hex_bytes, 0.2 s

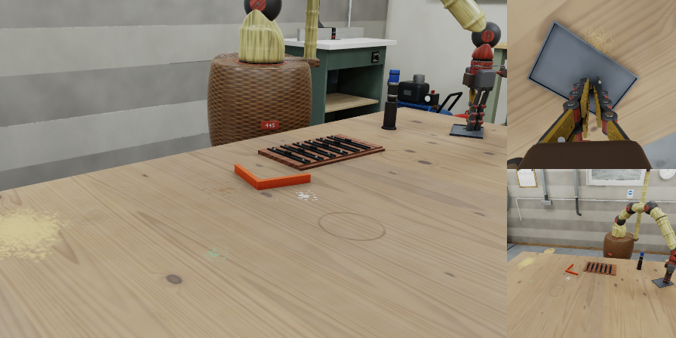R 710 368 1576, 1 100 1, -17 0 98, 7. Base. Camera 389, 0 32 95, 100 -2 0

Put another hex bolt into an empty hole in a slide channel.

800800800800800800F37800800800
